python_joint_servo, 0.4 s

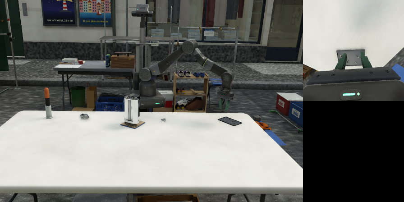R joints -47 61 51 -4 68 113, 578 433 873, 4 -4 -100, -91 -41 -2, 42. Torso joints 445. Base. Camera 2240 -551 1518, -92 25 -31, 25 97 2
arm.servo_j([-0.813, 1.069, 0.888, -0.062, 1.181, 1.979])
arm.gripper.move(0.042)
torso.move(0.445)
base.move(0.000, 0.000, 0.000)

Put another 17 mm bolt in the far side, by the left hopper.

arm.servo_j([-0.839, 1.139, 0.787, 0.031, 1.105, 2.242])
arm.gripper.move(0.052)
